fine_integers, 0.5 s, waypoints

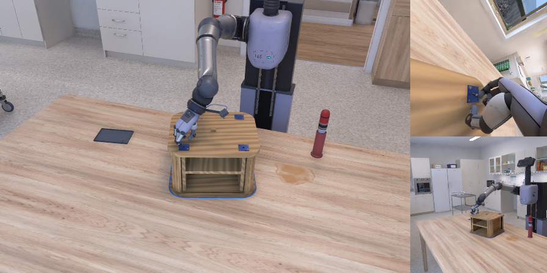R 677 -142 194, -14 -13 -98, 90 -43 -7, 11, tips 15 23 90, 14 56 91, 5 36 62, -9 34 55. Base. Camera 1632 248 912, -79 -26 -56, -32 95 1
67693,-14163,19416,26157,16535,-2887,1054,1457,2285,9003,1442,5576,9117,546,3622,6239,-887,3427,5537,0,0,0

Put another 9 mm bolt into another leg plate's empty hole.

67922,-13387,19334,26154,16565,-2912,1074,1462,2263,9006,1462,5592,9147,543,3632,6192,-887,3354,5460,2,2,2
